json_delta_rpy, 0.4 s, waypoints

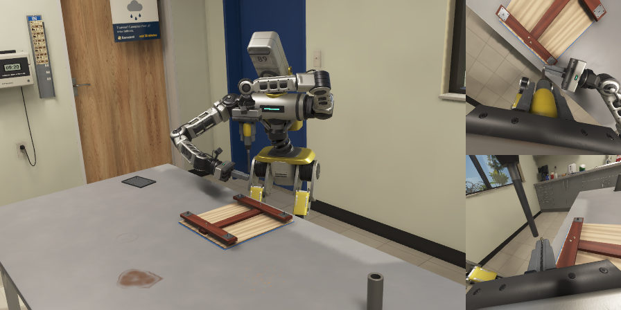R 440 -12 873, 0 97 -24, 100 0 0, 2. L 432 0 1039, 0 -1 -100, 0 -100 1, 34. Base. Camera 2179 682 1529, -88 -38 -29, -38 92 -5

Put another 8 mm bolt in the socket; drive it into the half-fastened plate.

{"right": {"position": {"x": 0.4, "y": 1.7, "z": 0.3}, "rotation": {"roll": 0.1, "pitch": -0.1, "yaw": -0.1}, "grip": 0.00}, "left": {"position": {"x": 1.0, "y": 0.2, "z": -0.2}, "rotation": {"roll": 0.0, "pitch": -0.2, "yaw": 0.0}, "grip": 0.00}}
